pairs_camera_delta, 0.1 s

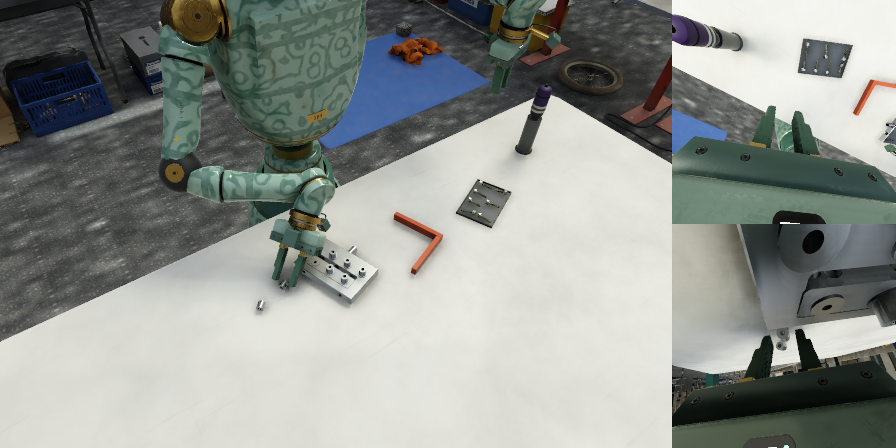R -114 120 1092, -31 94 10, 90 33 -30, 32. L 390 -332 1175, 0 67 74, -63 58 -52, 24. Base. Camera 911, 0 -67 -74

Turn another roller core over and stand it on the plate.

R: position x=+0 y=+1 z=+1 | L: position x=+0 y=+0 z=+0
